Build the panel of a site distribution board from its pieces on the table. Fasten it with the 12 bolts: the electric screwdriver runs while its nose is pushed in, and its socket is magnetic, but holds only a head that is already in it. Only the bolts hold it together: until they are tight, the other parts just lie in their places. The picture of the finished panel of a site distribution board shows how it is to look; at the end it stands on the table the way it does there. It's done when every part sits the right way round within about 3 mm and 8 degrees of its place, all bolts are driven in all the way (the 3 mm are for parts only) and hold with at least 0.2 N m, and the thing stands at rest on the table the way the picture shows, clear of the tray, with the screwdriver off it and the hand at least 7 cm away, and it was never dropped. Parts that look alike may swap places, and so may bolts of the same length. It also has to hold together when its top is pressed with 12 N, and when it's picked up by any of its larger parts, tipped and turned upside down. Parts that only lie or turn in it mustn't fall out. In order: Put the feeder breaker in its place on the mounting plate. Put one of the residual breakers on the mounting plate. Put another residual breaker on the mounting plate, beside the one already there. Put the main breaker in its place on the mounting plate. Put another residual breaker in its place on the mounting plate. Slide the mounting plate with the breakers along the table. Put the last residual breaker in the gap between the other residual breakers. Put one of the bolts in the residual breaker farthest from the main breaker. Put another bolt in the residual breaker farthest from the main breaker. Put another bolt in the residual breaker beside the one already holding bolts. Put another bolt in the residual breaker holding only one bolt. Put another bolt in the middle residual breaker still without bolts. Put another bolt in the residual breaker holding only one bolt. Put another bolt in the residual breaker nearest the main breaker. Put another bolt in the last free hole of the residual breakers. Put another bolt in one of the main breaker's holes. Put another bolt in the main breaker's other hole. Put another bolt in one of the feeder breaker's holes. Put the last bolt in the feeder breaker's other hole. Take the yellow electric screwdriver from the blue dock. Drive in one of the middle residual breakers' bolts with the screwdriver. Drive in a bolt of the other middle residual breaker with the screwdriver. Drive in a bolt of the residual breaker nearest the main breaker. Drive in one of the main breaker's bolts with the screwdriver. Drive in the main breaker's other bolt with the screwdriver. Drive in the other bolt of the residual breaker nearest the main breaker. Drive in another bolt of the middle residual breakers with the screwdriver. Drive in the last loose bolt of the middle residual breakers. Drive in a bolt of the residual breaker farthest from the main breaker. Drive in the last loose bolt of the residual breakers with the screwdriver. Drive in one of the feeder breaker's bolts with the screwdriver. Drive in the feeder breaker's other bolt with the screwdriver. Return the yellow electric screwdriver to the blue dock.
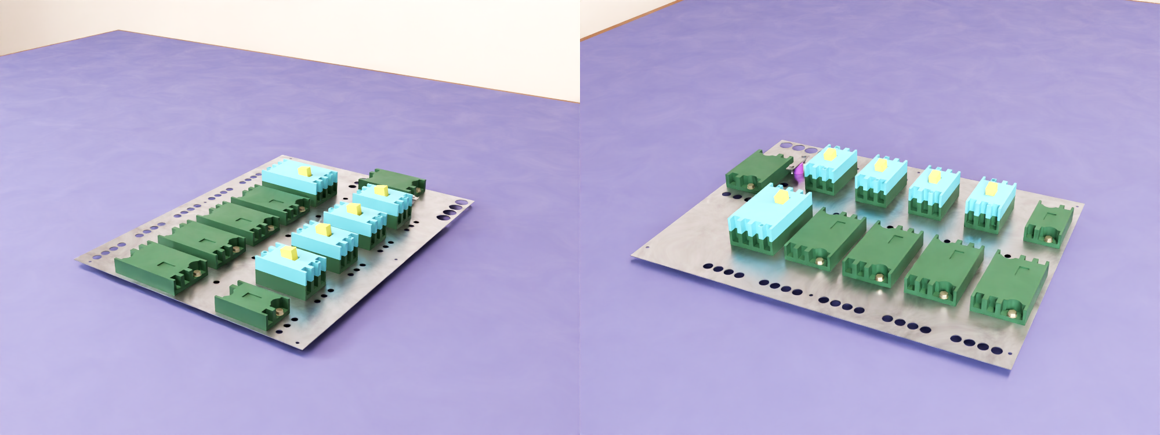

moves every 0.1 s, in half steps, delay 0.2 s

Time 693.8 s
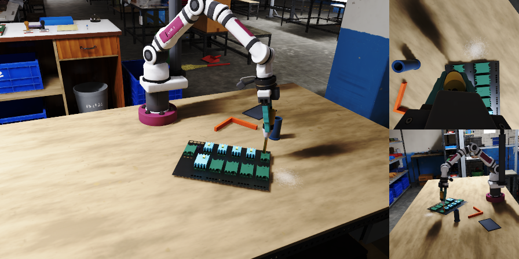C527 R565620494519598494462502407037

hold
R500506500
hold
hold
hold
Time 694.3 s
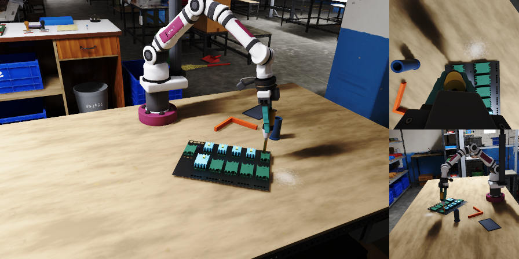C527 R565620494519598494462502407037

R500506500
hold
R501506502
hold
R500506500
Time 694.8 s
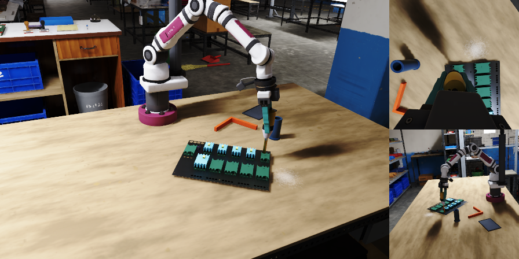C527 R565620494519598494462502407037

R500506500
hold
hold
hold
R500506500
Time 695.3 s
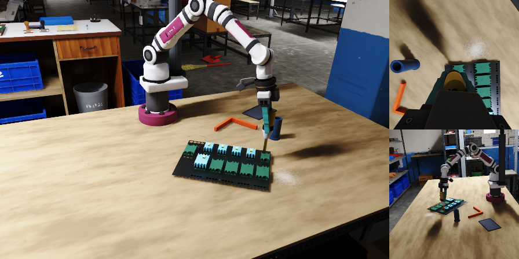C527 R565621494519598494462502407037

hold
hold
R500506500
hold
hold
